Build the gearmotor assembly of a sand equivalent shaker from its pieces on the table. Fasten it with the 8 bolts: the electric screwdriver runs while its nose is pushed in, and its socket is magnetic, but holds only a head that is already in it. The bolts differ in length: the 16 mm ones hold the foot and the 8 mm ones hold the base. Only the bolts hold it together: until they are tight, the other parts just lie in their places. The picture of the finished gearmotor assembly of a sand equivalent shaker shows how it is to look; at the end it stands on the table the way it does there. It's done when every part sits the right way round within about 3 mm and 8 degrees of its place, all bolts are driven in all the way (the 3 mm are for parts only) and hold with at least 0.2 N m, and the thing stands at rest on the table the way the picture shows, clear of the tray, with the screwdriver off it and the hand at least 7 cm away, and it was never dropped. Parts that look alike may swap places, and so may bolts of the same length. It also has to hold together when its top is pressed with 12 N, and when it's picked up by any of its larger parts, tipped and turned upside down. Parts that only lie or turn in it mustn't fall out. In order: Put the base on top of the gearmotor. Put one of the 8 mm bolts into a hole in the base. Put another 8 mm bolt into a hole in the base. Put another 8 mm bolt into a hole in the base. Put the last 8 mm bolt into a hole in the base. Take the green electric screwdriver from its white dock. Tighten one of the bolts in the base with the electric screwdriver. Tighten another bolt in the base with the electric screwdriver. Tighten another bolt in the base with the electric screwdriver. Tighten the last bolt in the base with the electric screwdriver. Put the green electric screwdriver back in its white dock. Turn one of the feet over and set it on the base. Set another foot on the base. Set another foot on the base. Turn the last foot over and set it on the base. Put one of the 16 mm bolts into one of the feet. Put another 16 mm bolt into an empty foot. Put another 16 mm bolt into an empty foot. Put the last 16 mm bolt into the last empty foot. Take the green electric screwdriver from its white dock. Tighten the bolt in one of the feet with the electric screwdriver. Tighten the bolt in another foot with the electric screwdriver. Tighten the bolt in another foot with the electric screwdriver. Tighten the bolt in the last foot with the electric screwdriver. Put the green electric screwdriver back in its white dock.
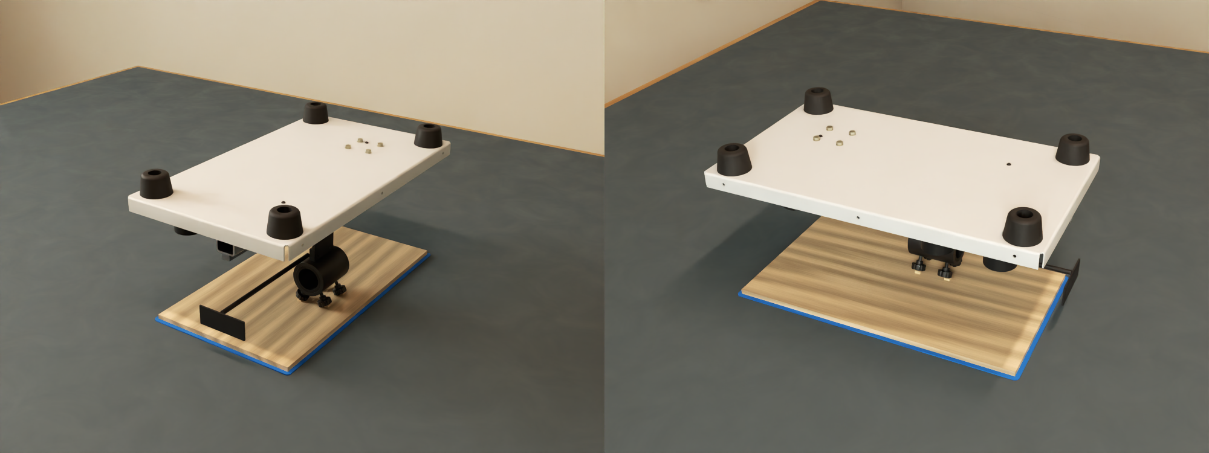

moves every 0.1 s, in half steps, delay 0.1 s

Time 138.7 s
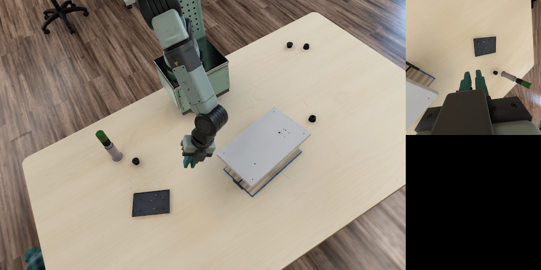C556 R456718365459591491411458484013e457606421

R421538483515476477500
R427544483513474477500
R431552487509474476500
R436558489505474476500
R440562490503472476500
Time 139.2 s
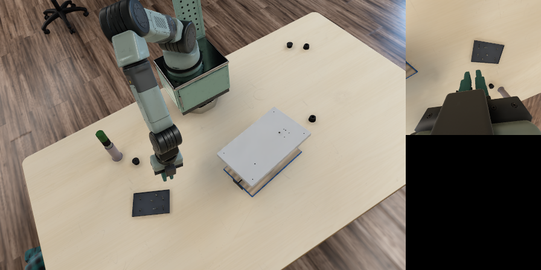C556 R435731361482598495411482459013e433612417

R444566490499472476500
R450574492495472476500
R458582494493474478500e402576500
R466588497493478482500
R476582499493484486500
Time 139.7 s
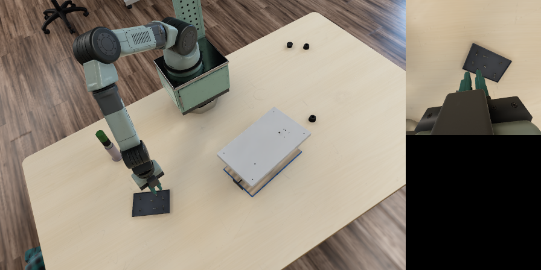C556 R422751359505600492422499438013e407629415

R488570500494490492500
R496550502
R498534504
R500518502
hold
